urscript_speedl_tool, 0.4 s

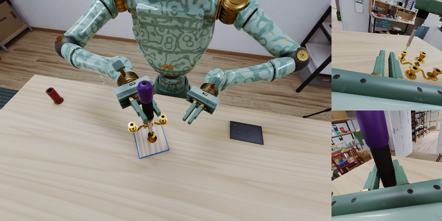R -39 367 241, 53 0 -85, -85 -1 -53, 29. L 79 474 294, -60 10 -79, -80 0 60, 10. Base. Camera 690, 0 82 57, 100 0 0

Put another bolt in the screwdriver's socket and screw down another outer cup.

speedl(in_tool([-0.039, -0.001, 0.001, 0.00, 0.00, 0.00]), a=5) # right
rq_move(252) # right
speedl(in_tool([0.000, 0.000, 0.000, 0.00, 0.00, 0.00]), a=5) # left
rq_move(232) # left
set_base([0.000, 0.000, 0.000])
